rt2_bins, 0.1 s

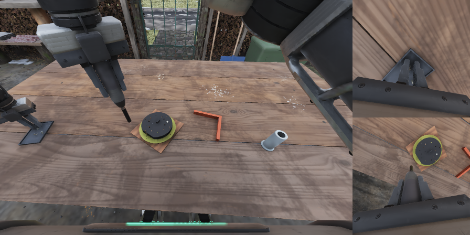R 346 147 275, 0 0 -100, 58 -81 0, 31. L 427 626 17, 0 1 -100, 61 -79 -1, 10. Base. Head 0 50. Camera 117 0 441, 64 0 -77, 0 -100 0

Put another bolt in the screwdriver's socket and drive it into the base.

0 128 128 128 128 128 128 206 128 128 127 128 128 128 231 128 128 128 128 128
